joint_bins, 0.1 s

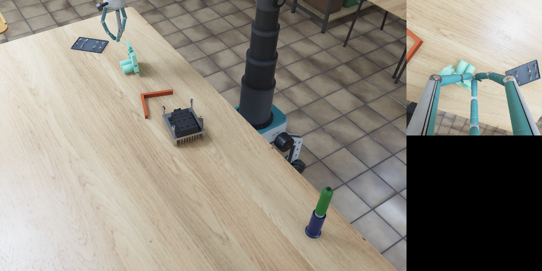R joints 45 45 -56 104 57 -94 144, 571 -264 154, 7 -2 -100, -12 -99 1, 6, tips 0 -11 199, 7 5 198, -7 4 198. Torso joints 483. Base. Camera 1088 1191 1141, -38 -58 -72, -84 54 1

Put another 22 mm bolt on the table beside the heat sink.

128 124 124 134 124 126 124 0 128 128 128 128 128 128 128 128 128 128 128 128 128
